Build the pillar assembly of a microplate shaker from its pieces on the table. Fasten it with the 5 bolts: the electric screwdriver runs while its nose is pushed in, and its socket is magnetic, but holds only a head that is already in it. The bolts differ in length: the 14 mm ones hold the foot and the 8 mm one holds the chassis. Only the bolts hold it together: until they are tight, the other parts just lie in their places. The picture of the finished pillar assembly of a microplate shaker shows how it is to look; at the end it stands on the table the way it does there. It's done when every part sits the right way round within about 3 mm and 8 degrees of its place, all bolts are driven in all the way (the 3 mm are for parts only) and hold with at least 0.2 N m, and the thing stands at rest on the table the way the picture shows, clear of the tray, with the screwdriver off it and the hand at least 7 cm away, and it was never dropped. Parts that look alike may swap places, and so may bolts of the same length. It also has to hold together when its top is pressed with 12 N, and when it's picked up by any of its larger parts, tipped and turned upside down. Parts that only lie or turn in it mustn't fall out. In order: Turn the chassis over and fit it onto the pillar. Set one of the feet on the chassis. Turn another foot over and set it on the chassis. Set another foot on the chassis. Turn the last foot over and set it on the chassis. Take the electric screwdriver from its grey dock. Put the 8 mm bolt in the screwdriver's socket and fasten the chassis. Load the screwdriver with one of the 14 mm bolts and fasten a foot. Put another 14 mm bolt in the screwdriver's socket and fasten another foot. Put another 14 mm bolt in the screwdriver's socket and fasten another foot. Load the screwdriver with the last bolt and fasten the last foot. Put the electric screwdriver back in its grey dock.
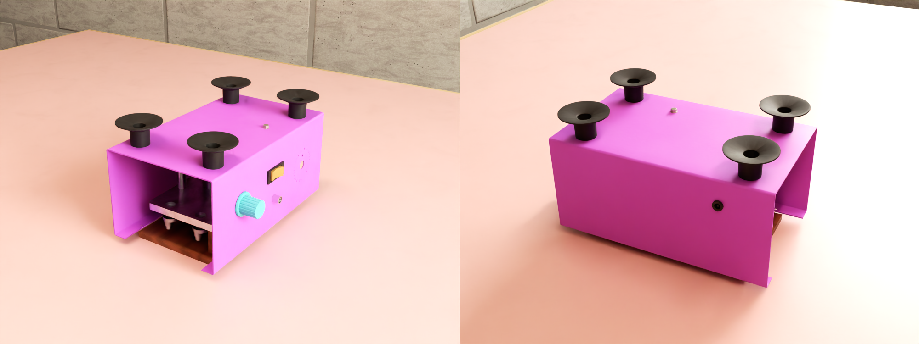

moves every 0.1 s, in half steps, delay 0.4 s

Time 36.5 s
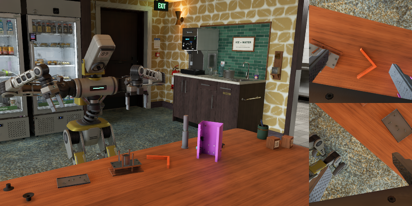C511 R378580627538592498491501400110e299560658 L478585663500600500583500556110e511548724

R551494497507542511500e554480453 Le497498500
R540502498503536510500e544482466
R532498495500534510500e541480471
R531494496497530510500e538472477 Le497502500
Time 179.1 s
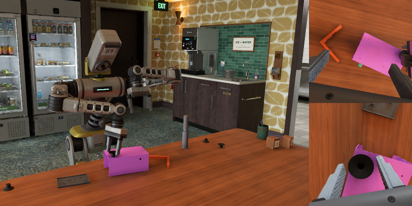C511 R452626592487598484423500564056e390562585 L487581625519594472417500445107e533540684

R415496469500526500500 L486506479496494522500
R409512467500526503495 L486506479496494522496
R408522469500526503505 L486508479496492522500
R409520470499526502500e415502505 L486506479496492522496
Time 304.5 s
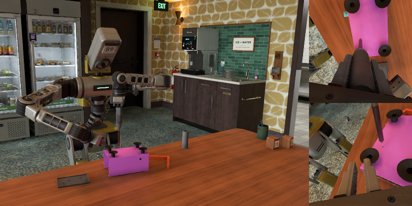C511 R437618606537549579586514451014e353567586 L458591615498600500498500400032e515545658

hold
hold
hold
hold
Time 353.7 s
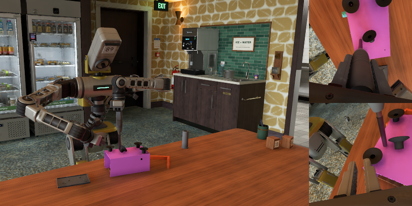C511 R438618606537549579586514451014e353567586 L458595614500600499498499400032e515548657

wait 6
L497500500
L501500498
L502498497
hold
hold
L500498500
hold
hold
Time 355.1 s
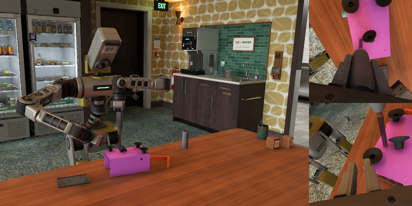C511 R437618606537549579586514451014e353567586 L458596614500600500498500400032e516549657

hold
hold
hold
hold
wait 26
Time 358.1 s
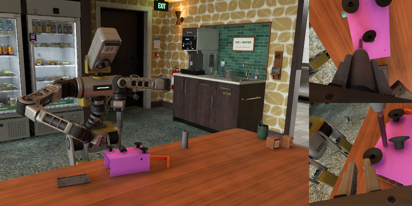C511 R437618606537549579586514451014e353567586 L458595614499600500498500400032e516549657

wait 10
L500496500
L500494500
hold
hold
hold
hold
hold
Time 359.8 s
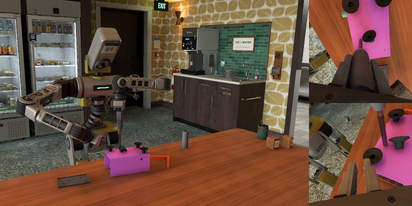C511 R437618606537549579586514451014e353567586 L459595614499600500498500400032e516549657

hold
hold
hold
hold
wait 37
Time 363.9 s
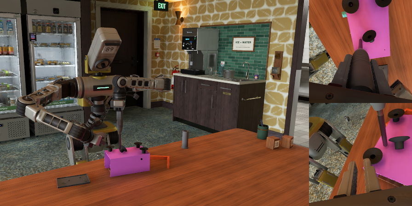C511 R437618606537549579586514451014e353567586 L459595614499600500498500400032e516549658

L497498500
L496498502
L493498505
L493500505
L493500505
hold
L496498502
hold
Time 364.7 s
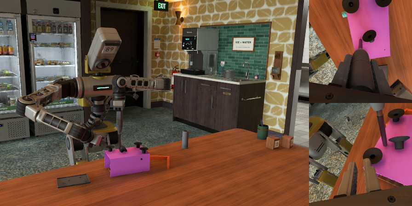C511 R438618606537549579586514451014e353567586 L458595614500600500498500400032e515548657

hold
hold
hold
hold
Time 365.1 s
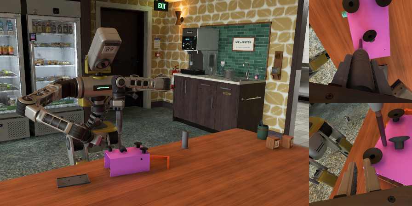C511 R438618606537549579586514451014e353567586 L458595614500600499498499400032e515548657

hold
hold
hold
hold
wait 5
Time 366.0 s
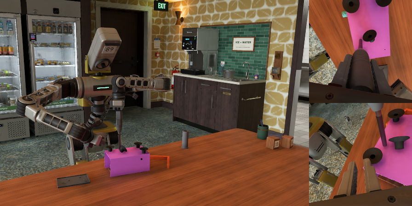C511 R438618606537549579586514451014e353567586 L458595614500600499498499400032e515548657

hold
hold
hold
hold
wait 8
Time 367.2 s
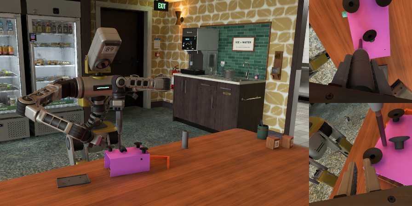C511 R438618606537549579586514451014e353567586 L458595614500600499498499400032e515548657

hold
hold
hold
hold
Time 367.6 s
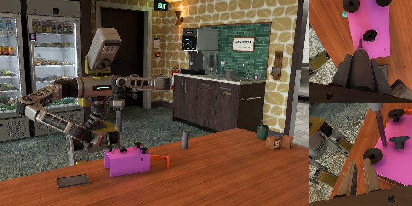C511 R438618606537549579586514451014e353567586 L458595614500600499498499400032e515548657

hold
hold
hold
hold
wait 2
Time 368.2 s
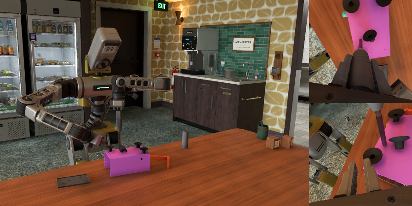C511 R438618606537549579586514451014e353567586 L458595614500600499498499400032e515548657

hold
hold
hold
hold
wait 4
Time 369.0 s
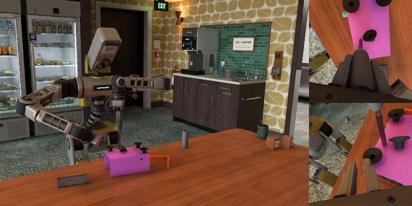C511 R438618606537549579586514451014e353567586 L458595614500600499498499400032e515548657

L497496500
hold
hold
hold
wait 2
